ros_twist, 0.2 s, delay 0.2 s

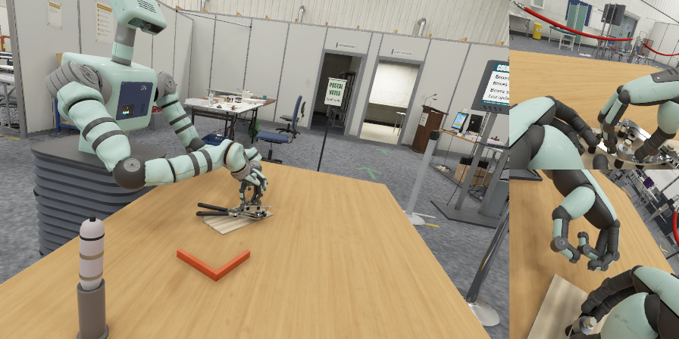R 579 -36 40, 0 0 -100, 76 65 0, 22, tips 13 22 105, 20 57 105, 5 57 105. L 574 16 55, -22 -84 -50, -97 26 0, 5, tips 15 -27 90, 15 -52 92, 5 -36 62. Base. Camera 739 -945 449, -16 94 -30, 97 21 14

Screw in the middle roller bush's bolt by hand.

right_twist: {linear: {x: 0.004, y: -0.001, z: 0.018}, angular: {x: 0.00, y: 0.00, z: 0.00}}
right_gripper: {position: 0.023}
right_thumb: {thumb_x: 0.000, thumb_y: 0.000, thumb_z: 0.000}
right_index: {index_x: 0.000, index_y: 0.000, index_z: 0.000}
right_middle: {middle_x: 0.000, middle_y: 0.000, middle_z: 0.000}
left_twist: {linear: {x: 0.000, y: 0.000, z: 0.000}, angular: {x: 0.00, y: 0.00, z: 0.00}}
left_gripper: {position: 0.004}
left_thumb: {thumb_x: 0.000, thumb_y: 0.000, thumb_z: 0.000}
left_index: {index_x: 0.000, index_y: 0.000, index_z: 0.000}
left_middle: {middle_x: 0.000, middle_y: 0.000, middle_z: 0.000}
cmd_vel: {linear: {x: 0.000, y: 0.000}, angular: {z: 0.00}}
